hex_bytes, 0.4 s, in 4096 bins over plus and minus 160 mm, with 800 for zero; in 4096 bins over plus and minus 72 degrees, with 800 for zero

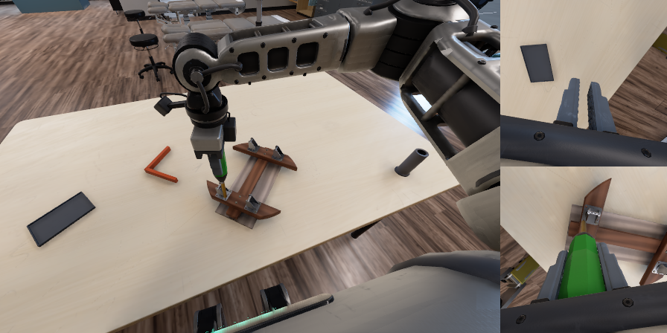R -72 307 267, 0 100 0, 0 0 100, 33. L -380 164 183, 0 100 0, 59 0 -81, 12. Base. Head -15 50. Camera 517, 0 77 64, 100 0 0

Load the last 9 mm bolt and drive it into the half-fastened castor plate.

80080582E800800800C98800800800800800800E3F800800800800800
